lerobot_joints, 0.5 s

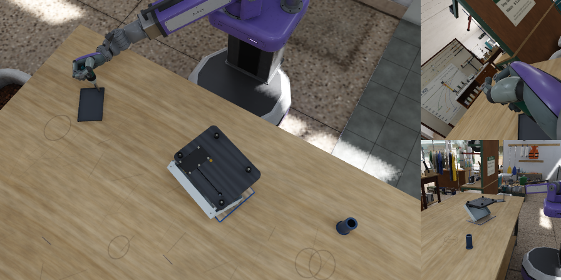R joints 38 76 32 114 -34 -31, 673 -300 180, 87 50 -3, 50 -87 7, 0, tips 35 64 102, 18 32 74, 6 29 74, -8 26 68, -19 27 69. Torso joints 545. Base. Camera 1023 477 1300, -33 -22 -92, -53 85 -2
{"j1.pos": 37.6, "j2.pos": 76.3, "j3.pos": 32.2, "j4.pos": 114.0, "j5.pos": -33.6, "j6.pos": -31.5, "grip.pos": 0, "thumb_x.pos": 35.3, "thumb_y.pos": 64.5, "thumb_z.pos": 102.1, "index_x.pos": 18.3, "index_y.pos": 32.0, "index_z.pos": 74.4, "middle_x.pos": 5.9, "middle_y.pos": 28.8, "middle_z.pos": 74.2, "ring_x.pos": -8.3, "ring_y.pos": 26.3, "ring_z.pos": 68.4, "little_x.pos": -19.3, "little_y.pos": 27.5, "little_z.pos": 68.6, "t1.pos": 545.1, "forward.pos": 0.0, "left.pos": 0.0, "turn_left.pos": 0.0}

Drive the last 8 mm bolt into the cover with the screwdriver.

{"j1.pos": 39.2, "j2.pos": 76.4, "j3.pos": 32.7, "j4.pos": 109.6, "j5.pos": -38.4, "j6.pos": -27.8, "grip.pos": 0, "thumb_x.pos": 34.2, "thumb_y.pos": 65.8, "thumb_z.pos": 101.7, "index_x.pos": 18.6, "index_y.pos": 31.4, "index_z.pos": 73.3, "middle_x.pos": 6.0, "middle_y.pos": 28.8, "middle_z.pos": 73.8, "ring_x.pos": -8.3, "ring_y.pos": 25.3, "ring_z.pos": 64.4, "little_x.pos": -17.5, "little_y.pos": 27.4, "little_z.pos": 51.7, "t1.pos": 545.0, "forward.pos": 0.1, "left.pos": 0.0, "turn_left.pos": 0.0}
